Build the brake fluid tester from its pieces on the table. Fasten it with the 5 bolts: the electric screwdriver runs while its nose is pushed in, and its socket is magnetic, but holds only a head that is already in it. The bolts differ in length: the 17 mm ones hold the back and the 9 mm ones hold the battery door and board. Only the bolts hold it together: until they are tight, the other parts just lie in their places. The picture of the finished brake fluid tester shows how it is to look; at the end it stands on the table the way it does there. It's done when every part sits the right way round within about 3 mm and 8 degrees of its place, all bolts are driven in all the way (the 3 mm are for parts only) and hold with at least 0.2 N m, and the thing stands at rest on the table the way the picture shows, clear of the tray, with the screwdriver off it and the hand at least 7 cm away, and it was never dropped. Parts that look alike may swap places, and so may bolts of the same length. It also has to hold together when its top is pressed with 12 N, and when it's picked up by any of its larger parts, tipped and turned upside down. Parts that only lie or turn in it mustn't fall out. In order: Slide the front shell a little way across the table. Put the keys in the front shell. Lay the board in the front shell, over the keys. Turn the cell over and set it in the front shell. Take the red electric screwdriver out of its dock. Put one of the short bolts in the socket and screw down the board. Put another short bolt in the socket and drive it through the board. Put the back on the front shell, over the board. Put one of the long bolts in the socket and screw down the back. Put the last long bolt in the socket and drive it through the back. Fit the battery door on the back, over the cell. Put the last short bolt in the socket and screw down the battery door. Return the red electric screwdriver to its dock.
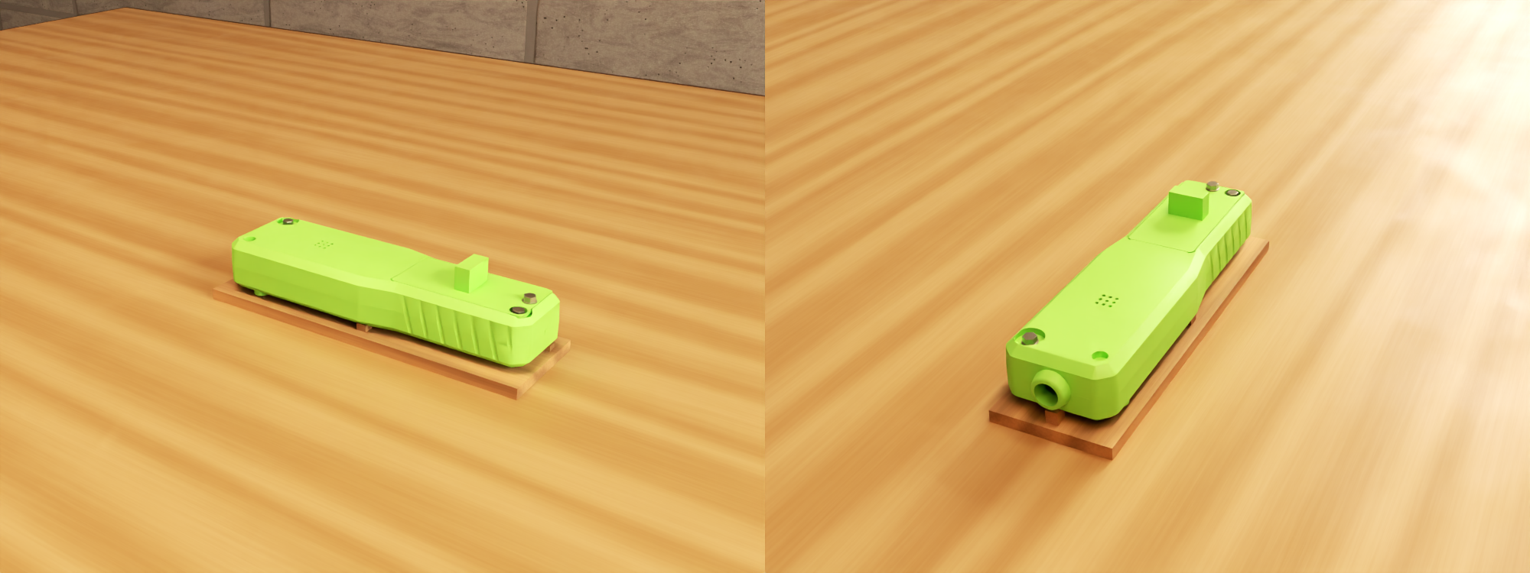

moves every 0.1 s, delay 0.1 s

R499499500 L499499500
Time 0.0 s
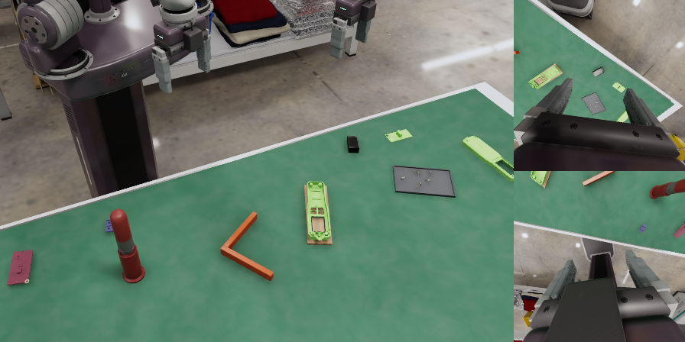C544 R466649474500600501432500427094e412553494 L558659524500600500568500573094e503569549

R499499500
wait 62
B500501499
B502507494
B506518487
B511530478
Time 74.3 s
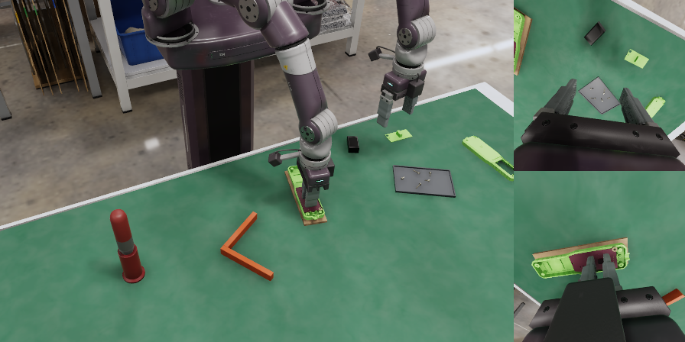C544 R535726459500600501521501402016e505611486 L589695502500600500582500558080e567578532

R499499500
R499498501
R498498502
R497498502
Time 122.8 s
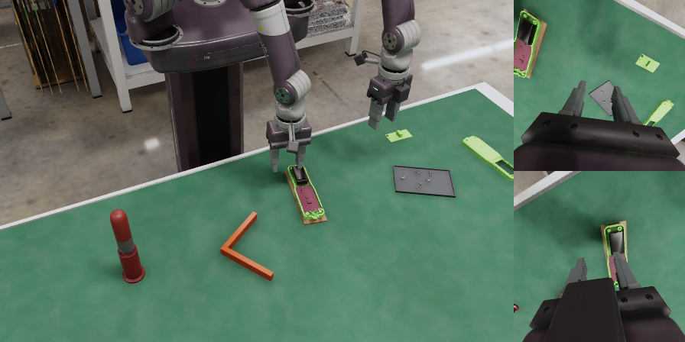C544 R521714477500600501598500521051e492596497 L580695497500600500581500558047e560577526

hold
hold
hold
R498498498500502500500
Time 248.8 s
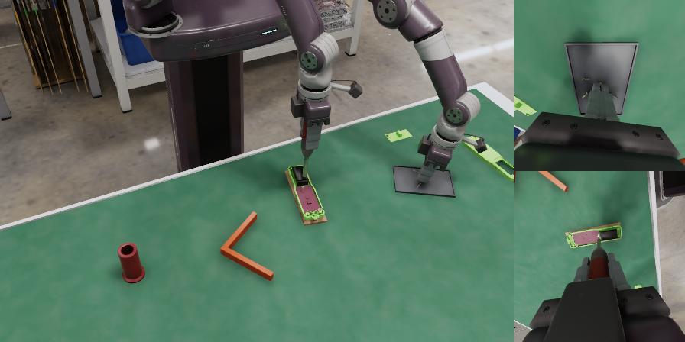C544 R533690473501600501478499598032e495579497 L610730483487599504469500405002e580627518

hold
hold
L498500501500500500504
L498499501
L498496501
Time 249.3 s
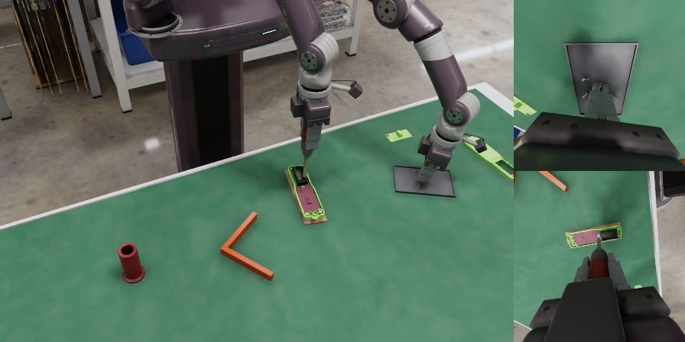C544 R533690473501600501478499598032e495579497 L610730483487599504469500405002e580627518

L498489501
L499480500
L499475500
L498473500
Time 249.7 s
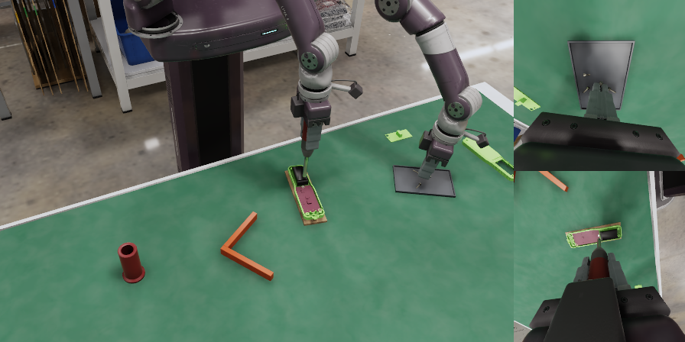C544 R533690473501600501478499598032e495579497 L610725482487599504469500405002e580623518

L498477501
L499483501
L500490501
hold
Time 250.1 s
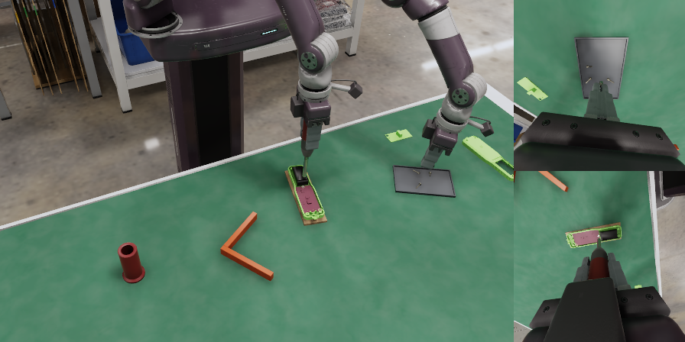C544 R533690473501600501478499598032e495579497 L610717483487599504469500405002e580615518

hold
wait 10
R498498500500499500500 L497499500500498500490
R496498499501497500500 L495499499500496500500
R494497496502493499500 L491499496500492501500
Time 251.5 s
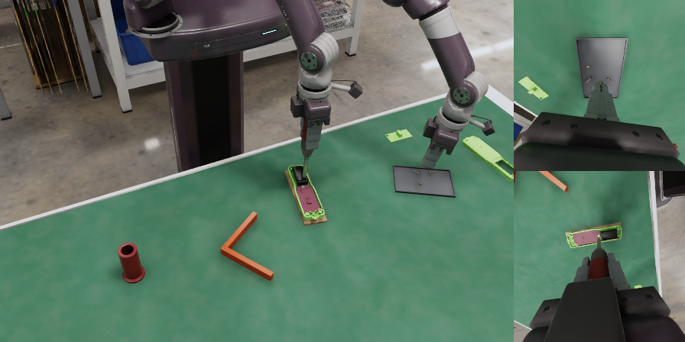C544 R533690473501600501478499598032e495579497 L610716483487599504470500404002e580614518

R491497494503488499500 L486499493500488502500
R488497493504483498500 L481499491501483503500
R485497491504480498500 L477499489501478504500
R484497490505477497500 L474499487501474505500
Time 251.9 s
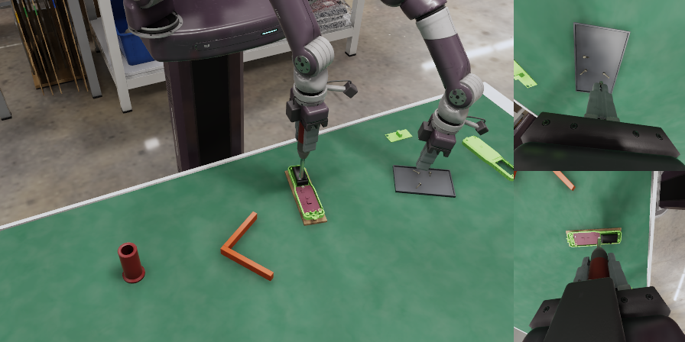C544 R530689470502600506462495592032e492579494 L605716480484599502487500401002e578614517

R484497490505475496500 L473499485502473505500
R484496490505474494500 L473498485503472505500
R484495490505474493500 L473498486503472505500
R485494490504475492500 L473497488503472506500
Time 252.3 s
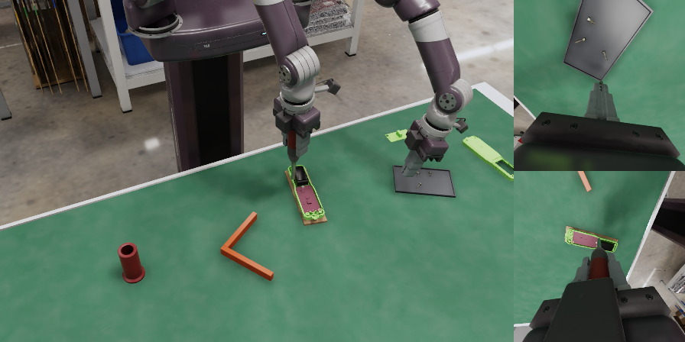C544 R524689466505599514432493573032e488578489 L594717474477597498526504403002e575613514

R485494490503475491500 L473497489504473506500
R485495490503475489500 L474497489505473506500
R486495490502475488500 L473498489505473507500
R487494490500475488500 L473498489506473507500
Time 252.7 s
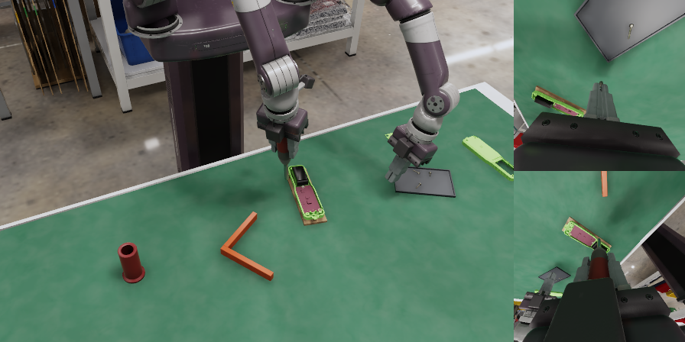C544 R518687461512597522410501543032e482578484 L583716468472596493561513422002e571611512

R487493490499475487500 L474497490506473507500
R488493490499475486500 L475496491507473507500
R488493490498476486500 L474496491507473508500
R489493489496477485500 L474496492508473508500
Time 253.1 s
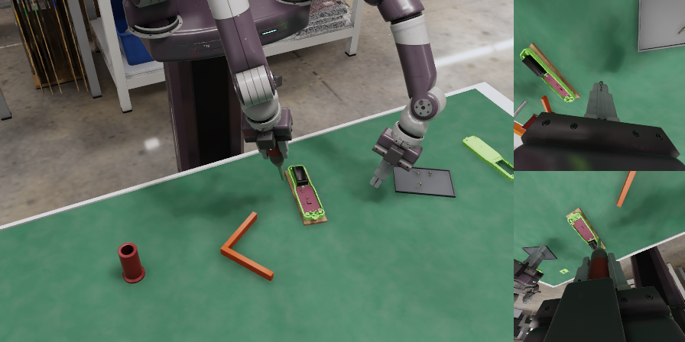C544 R513685457522593528402520509032e475579479 L572715464466593490585526454002e567610509

R489493489494477484500 L474497492508473508500
R489493489493477484500 L475498493508473508500
R489492488492478484500 L476498494509473508500
R488492488491479484500 L476497494510473508500
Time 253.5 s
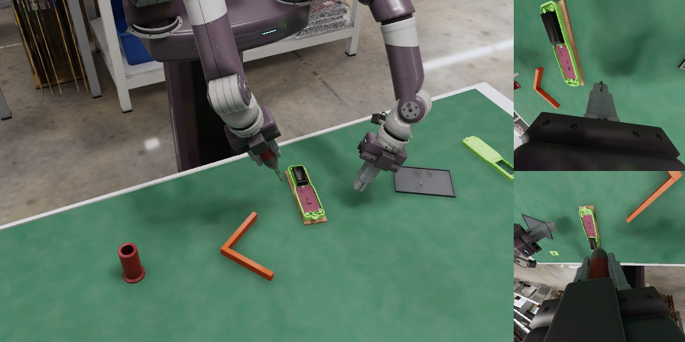C544 R508682452533589530412541475032e468579477 L561714460460591486592539494002e563609507

R489492488489480483500 L476497494510474508500
R490493489489482485500 L476497496510474508500
R492495490490484487500 L478497497510474508500
R495498493492487490500 L479497497511474508500
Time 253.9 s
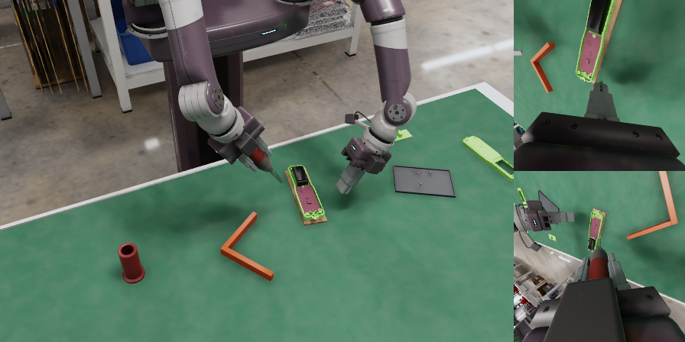C544 R504680446546584528435553445032e462580475 L551714457456588483581547535002e559607505

R498501497493491493500 L479497497511474509500
R501504500495495495500 L479496497511475509500
R502505502 L480497499511476508500
R503504503 L481497499511476508500
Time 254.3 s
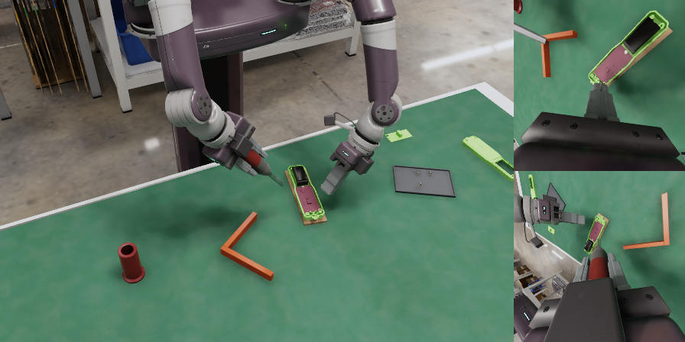C544 R503681444551582527451553431032e459582473 L542713456453586480555546569002e555606504

R502502503 L482498499512476508500
L482497499512477508500
L481497499512477508500
L482497499512476508500
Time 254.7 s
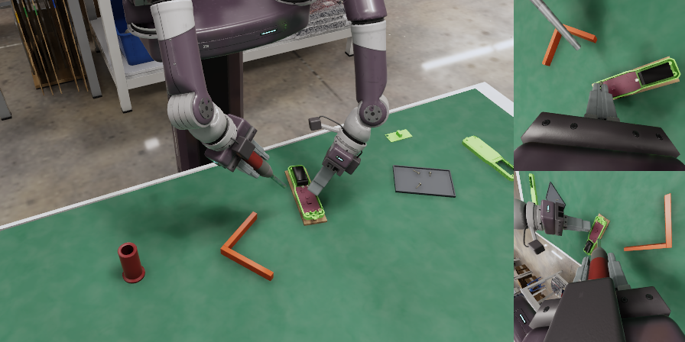C544 R504682444552581526451553431032e460583473 L534712455451584478522536591002e551605503

L482498500512476508500
R500498501500499499500 L483498501512477508500
L483498501512478508500
R500499501500500500500 L486497501511480507500
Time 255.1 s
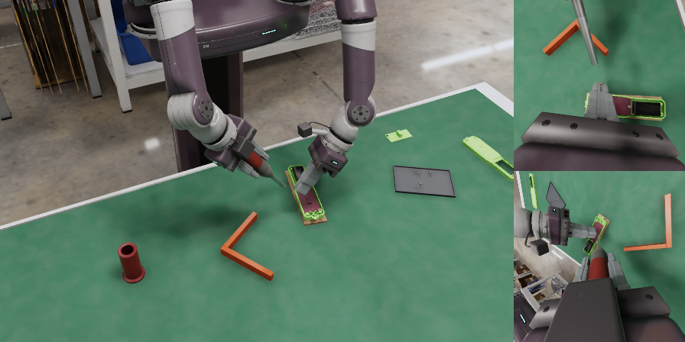C544 R504682444552581527452554431032e460583473 L527712455449583476485519597002e547603502

L488498501509483506500
L491498501507487505500
L493499502505492504500
L496499502502495502500
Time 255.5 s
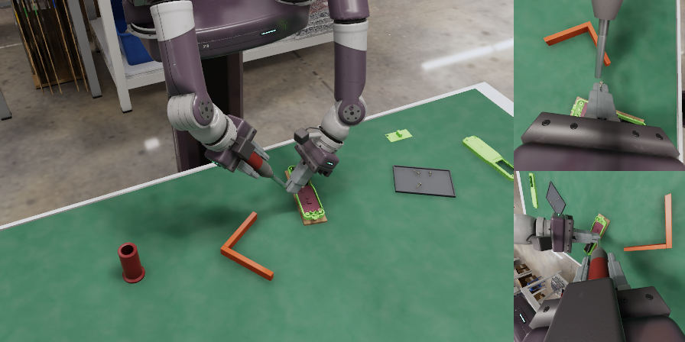C544 R504682444552581527452554431032e460583473 L522711454448582475460503592002e544602501

hold
L500499501500500500500
L500499501
hold
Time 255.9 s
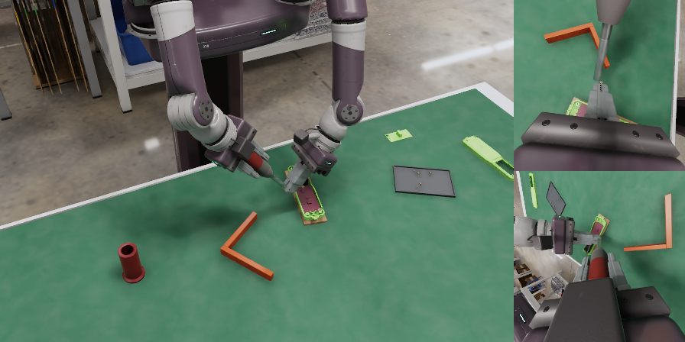C544 R504682444552581527452554431032e460583473 L521711455448581474456500590002e544602501

hold
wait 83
R499499503
R499501504
R498502504
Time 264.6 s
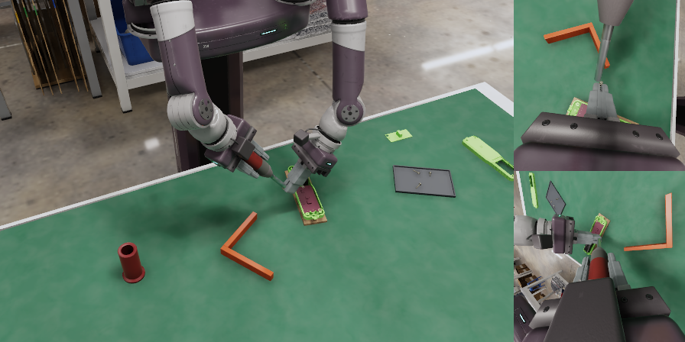C544 R504683445552581527452554431032e460583473 L521711454448581474456500590002e544602501

R497503505
R497504505
R498503504 L500498501
R500502502
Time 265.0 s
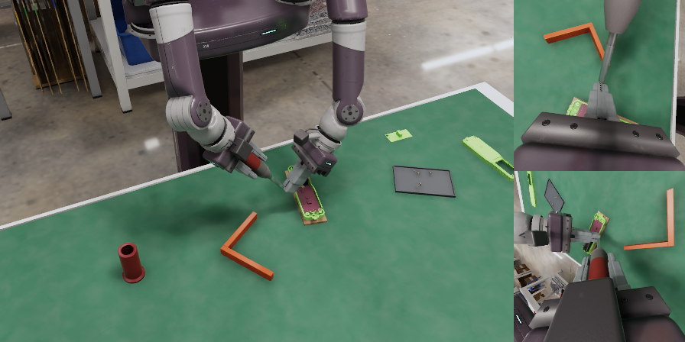C544 R503685446552581527451554431032e460584473 L521711455448581474456500590002e544602501

hold
R501500501
R501500502
hold
hold
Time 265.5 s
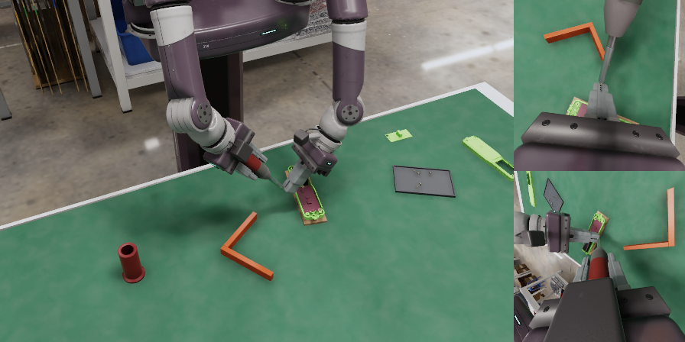C544 R503686446552581527451554431032e460584473 L521711455448582475456500590002e544602501

hold
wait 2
R501500502502503501500
R502500502507510503500
R502501503514522507500 L499498501
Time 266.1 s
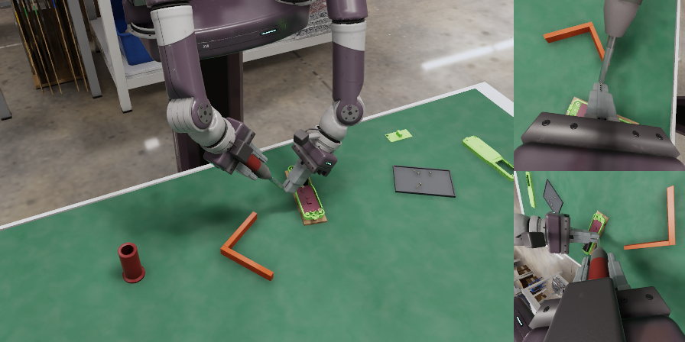C544 R503686446551581527449554434032e460584473 L521711455448582475456500590002e544602501

R502501503522535511500
R502500502527543513500
R502499502529546514500
R501500502530547515500
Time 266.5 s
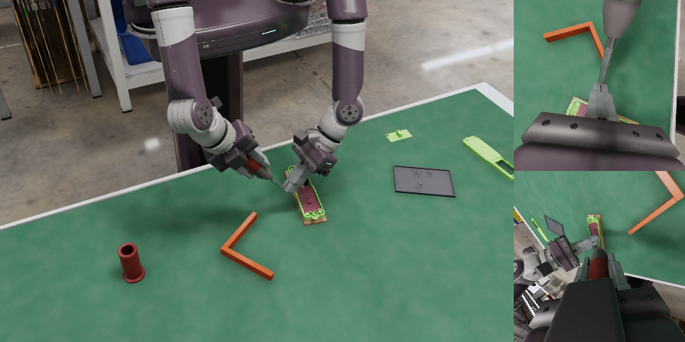C544 R504686447552581527419557488032e460584472 L521711455448582475456500590001e544602501

R501500502529546514500
R501500501520532510500
R501500501504506502500
R501500502494490497500
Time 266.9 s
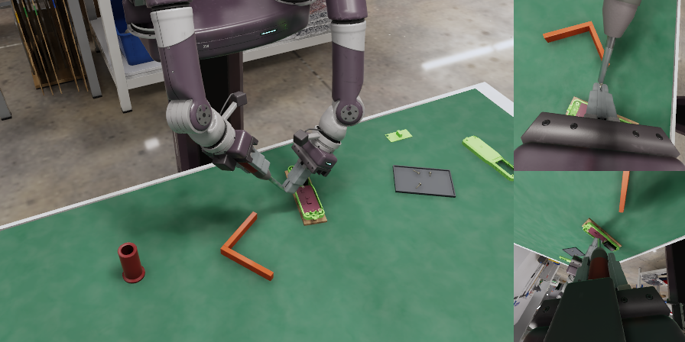C544 R504686446553580527420537547032e461583470 L521711455448582475456500590002e544602501

R501500502494491497500
hold
hold
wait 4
R501500502497496498500
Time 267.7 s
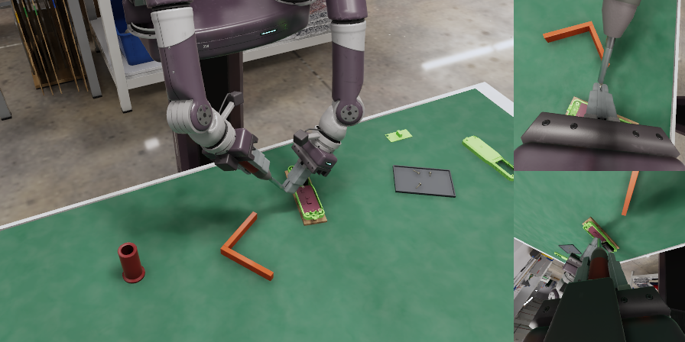C544 R504686446553580527417542536032e461583470 L521711455448582475456500590002e544602501

R501500503492488496500
R501500503484476492500
R501501503477463488500
R501501502472456486500
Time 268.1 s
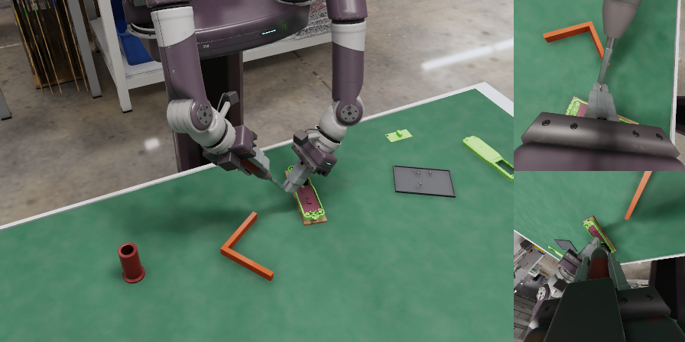C544 R504686447553581527415550516032e461583471 L521711455448582475456500590002e544602501

R500501502470453485500
R500500502470454485500
R500501502471455486500
R500500502482473492500
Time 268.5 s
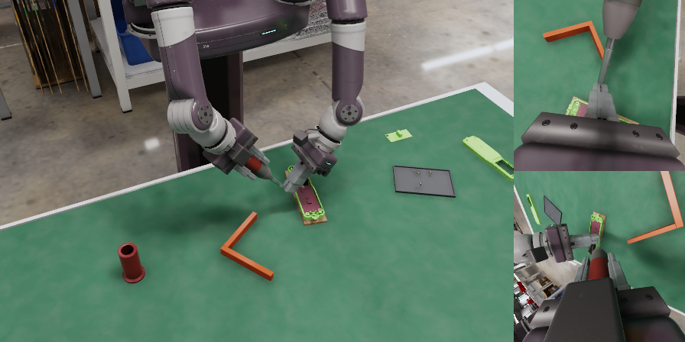C544 R504686447552581527441557443032e460585472 L521711455448582475456500590001e544602501

R500500502499499500500
R500500502507511504500
hold
R500499502
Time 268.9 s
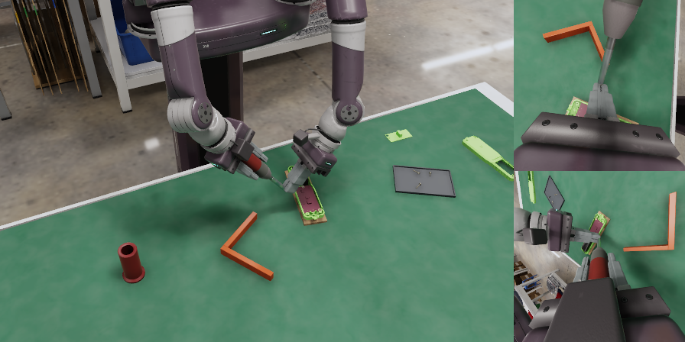C544 R503686447552581527453553429032e460585473 L521711455448582475456500590001e544602501

hold
hold
R501500502
hold
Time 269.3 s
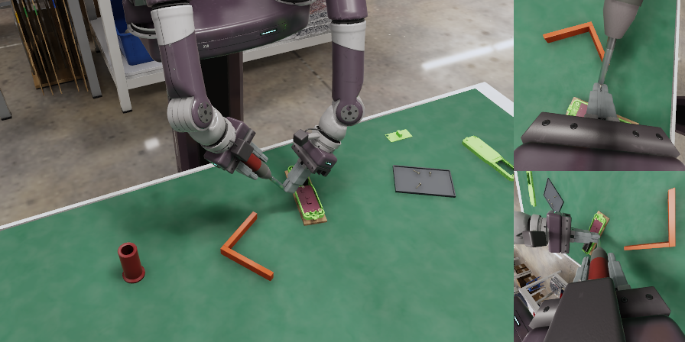C544 R503686447552581527452553431032e460584473 L521711455448582475456500590001e544602501

hold
R500499502
R499498501
R498496500
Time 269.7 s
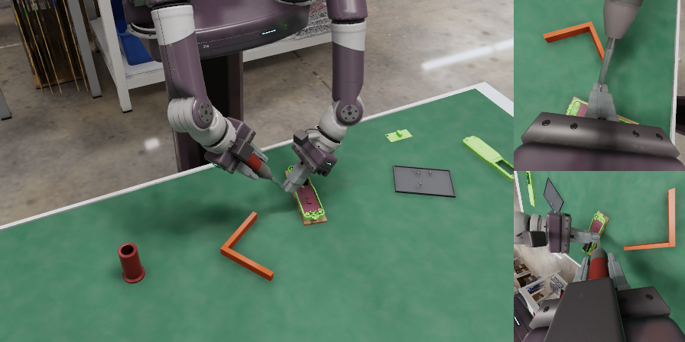C544 R503686447552581527452553430032e460584473 L521711455448582475456500590001e544602501

R498494499
R499493498
R501493497
R502493497
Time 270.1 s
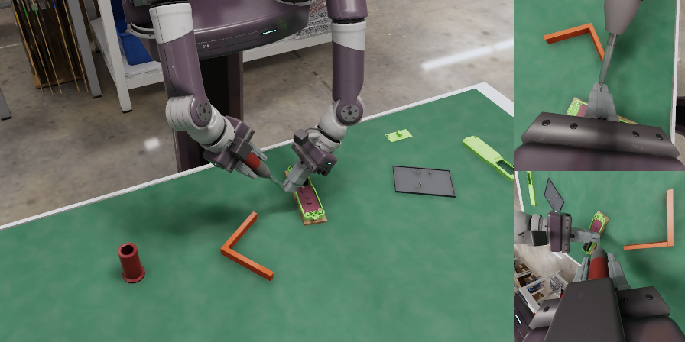C544 R503684446552581527452553430032e460584473 L521711454448581474456500590001e544602501

R501494497
L500500501
hold
hold
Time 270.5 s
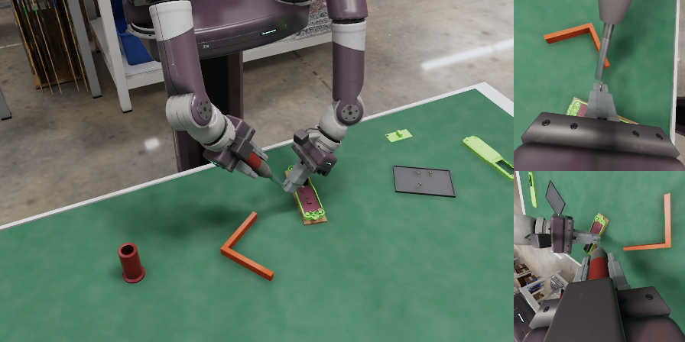C544 R503683444552581527452553430032e460583473 L521711455448581474456500590002e544602501

hold
hold
hold
hold
R500498501
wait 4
R500499502
R500501503
R499503504
R498504505
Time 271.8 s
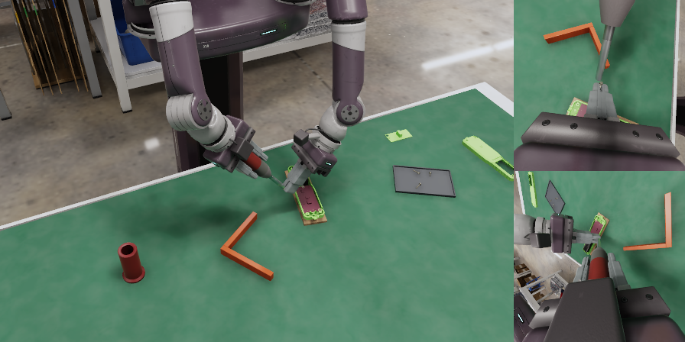C544 R503683445552581527452553430032e460583473 L521711454448581474456500590002e544602501

R498504505
R500503504 L500498502
R502502503
R502501502
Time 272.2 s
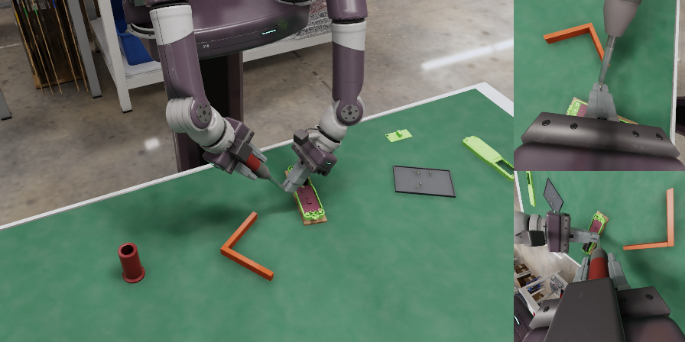C544 R503686446552581527452553431032e460584473 L521711455448581474456500590002e544602501

R501501502
hold
hold
hold
hold
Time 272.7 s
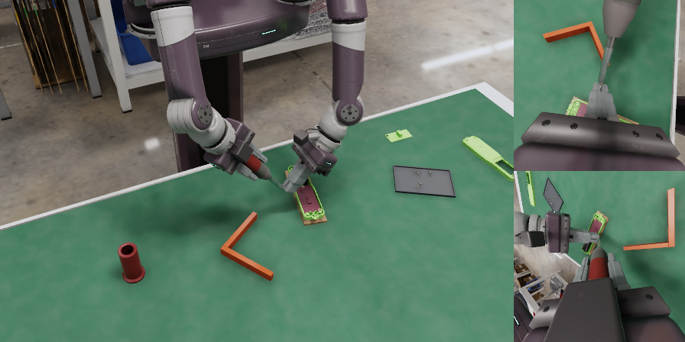C544 R503686446552581527452553431032e460585473 L521711455448582475456500590002e544602501

hold
R501500502498496499500
R501501503493489496500
R501501503485478492500
R501500503477465489500
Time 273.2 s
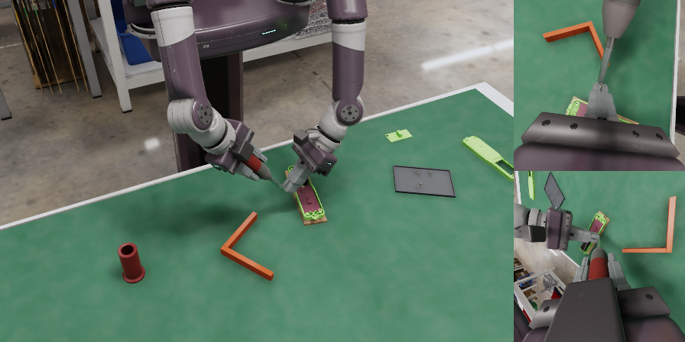C544 R503686446552581526462550422032e460585473 L521711455448582475456500590002e544602501

R501500502472456487500
R501501502471453485500
R501500501471453485500
R501500501471455486500
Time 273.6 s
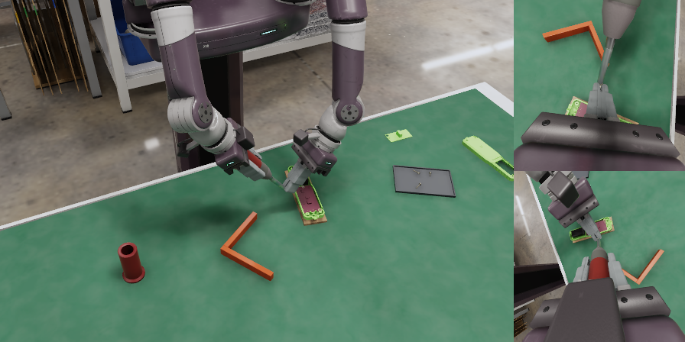C544 R503686446552581526525514404032e460586475 L521711455448582475456500590002e544602501

R500500502480471491500
R500500503497497499500
R500500502506510504500
R500500501505508503500
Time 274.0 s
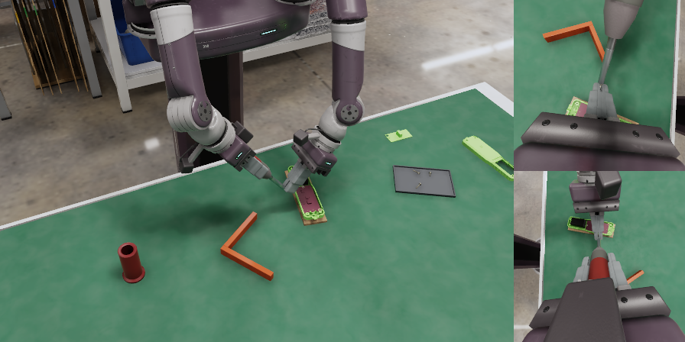C544 R503686446552582525550494414032e459587476 L521711455448582475456500590002e544602501

R500500501502503501500
hold
hold
hold
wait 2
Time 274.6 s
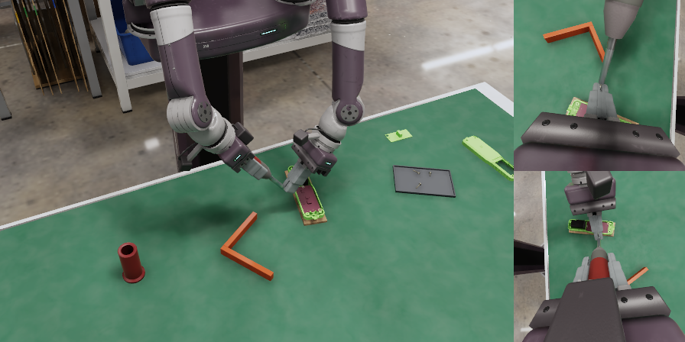C544 R503686446552582526547498412032e459587476 L521711455448582475456500590002e544602501

R501501502503506502500
R501501502509514505500
R501500502517527509500
R501500502524539513500
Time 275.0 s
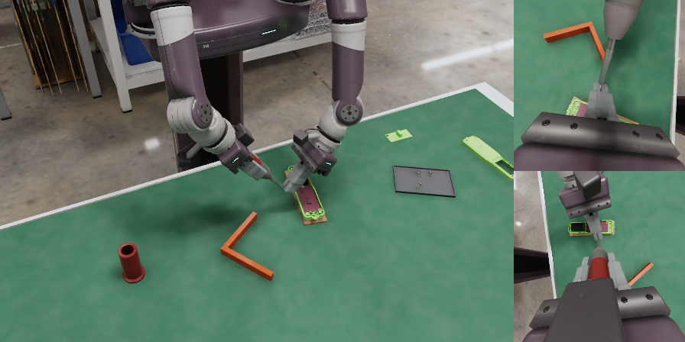C544 R503686446552582526534508406032e459587475 L521711455448582475456500590002e544602501

R501500503529545515500
R500499502530547515500
R501499502529546515500
R501499502527543514500
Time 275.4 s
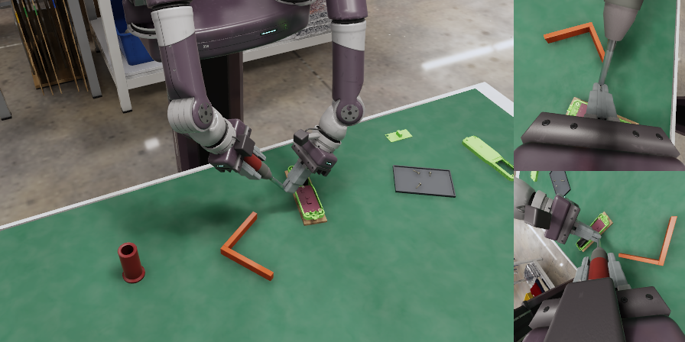C544 R503686447552581527468548418032e460585474 L521711455448582475456500590002e544602501

R500499502513522507500
R500499501497496499500
R500499501492488496500
hold
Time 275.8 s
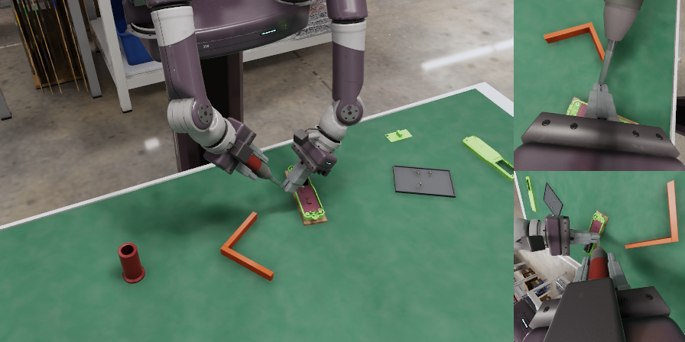C544 R503686447552581527449554433032e460585473 L521711455448581474456500590002e544602501

hold
hold
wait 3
L500499501500500500515
L500499501500500500513
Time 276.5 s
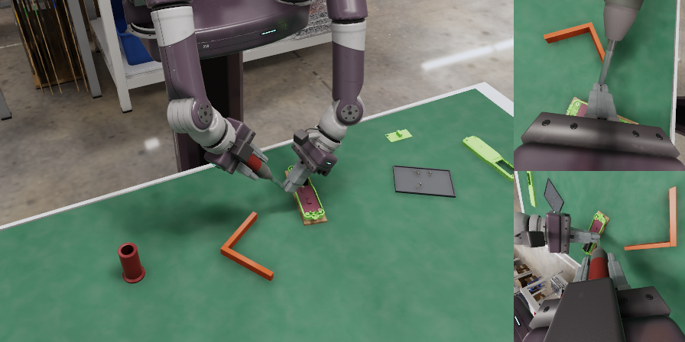C544 R503686447552581527451554431032e460585473 L521711455448581474456500590002e544602501

hold
hold
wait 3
L501498502
L502496503
